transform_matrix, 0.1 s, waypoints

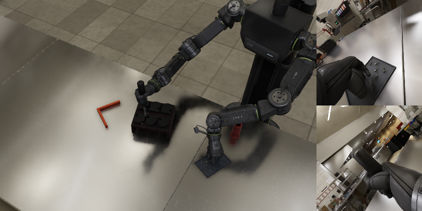R 788 -156 306, 65 76 9, 75 -65 7, 0, tips 30 55 86, 16 30 60, 4 28 60, -7 25 56, -18 24 55. L 648 137 16, 10 -6 -99, -51 -86 0, 1, tips 15 -29 91, 15 -49 92, 5 -37 62, -8 -34 56, -18 -33 50. Base. Camera 1361 515 1326, -45 -46 -76, -71 71 0
right matrix: -0.109 0.753 0.649 0.788 -0.020 -0.655 0.756 -0.156 0.994 0.069 0.086 0.306; gripper: 0.000; thumb: 0.030 0.055 0.086; index: 0.016 0.030 0.060; middle: 0.004 0.028 0.060; ring: -0.007 0.025 0.056; little: -0.018 0.024 0.055
left matrix: 0.854 -0.510 0.103 0.648 -0.506 -0.860 -0.060 0.137 0.119 -0.001 -0.993 0.016; gripper: 0.001; thumb: 0.015 -0.029 0.091; index: 0.015 -0.049 0.092; middle: 0.005 -0.037 0.062; ring: -0.008 -0.034 0.056; little: -0.018 -0.033 0.050
base: 0.000 0.000 0.000

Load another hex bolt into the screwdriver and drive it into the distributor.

right matrix: 0.087 0.736 0.672 0.763 -0.299 -0.624 0.722 -0.109 0.950 -0.264 0.166 0.323; thumb: 0.028 0.060 0.082; index: 0.018 0.038 0.047; middle: 0.004 0.037 0.048; ring: -0.009 0.037 0.042; little: -0.019 0.035 0.037
left matrix: 0.854 -0.510 0.103 0.647 -0.506 -0.860 -0.061 0.137 0.120 0.000 -0.993 0.016; gripper: 0.000; index: 0.015 -0.048 0.091; little: -0.017 -0.032 0.050
base: 0.000 0.001 -0.001
